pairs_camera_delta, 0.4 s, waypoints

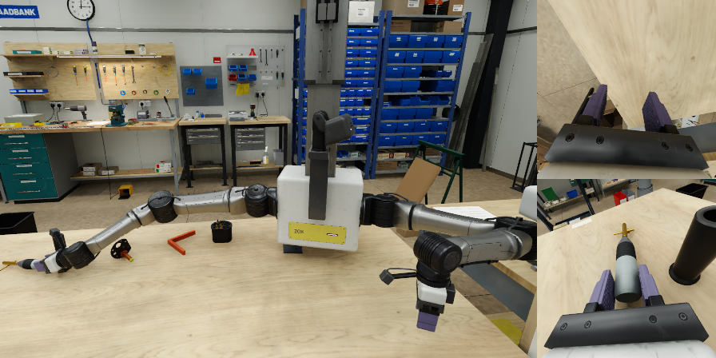R -825 308 1148, -92 24 31, 23 -31 92, 37. L 379 328 752, 1 95 31, 39 -29 87, 56. Base. Camera 689, -1 -95 -32

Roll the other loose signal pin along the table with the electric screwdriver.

R: position x=+9 y=+1 z=-6 rotation rx=+0.0 ry=+1.1 rz=+0.3 grip=-37 | L: position x=+0 y=+0 z=+0 rotation rx=+0.0 ry=+0.1 rz=+0.3 | base forward=+0 left=+0 turn_left=+0.0
